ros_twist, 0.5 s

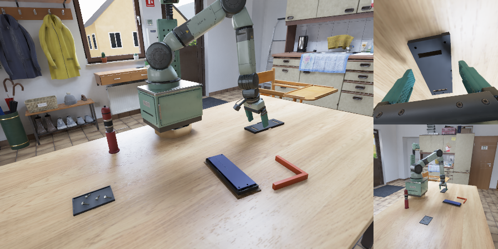R 275 331 801, 4 34 -94, -99 11 0, 88. Camera 888 -491 1195, -78 50 -37, 56 82 -6

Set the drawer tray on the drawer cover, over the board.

twist: {linear: {x: 0.004, y: 0.000, z: -0.031}, angular: {x: 0.00, y: 0.00, z: -0.02}}
gripper: {position: 0.082}
